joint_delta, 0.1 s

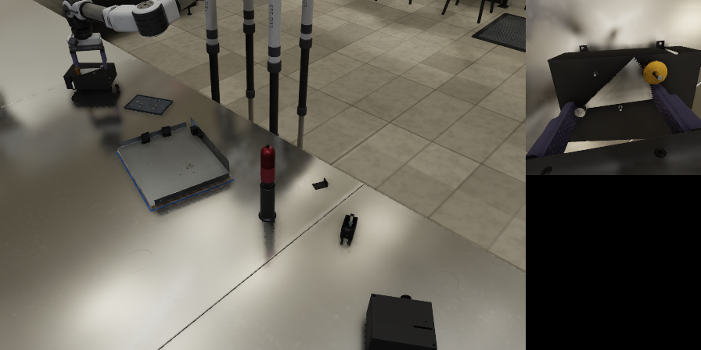R joints -7 82 96 102 99 86 -138, 598 -351 86, 0 1 -100, 67 -74 0, 88. Torso joints 675. Base. Camera 1540 1041 856, -64 -42 -64, -55 84 0

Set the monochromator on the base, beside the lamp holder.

R495502499505499501500490 B500500500
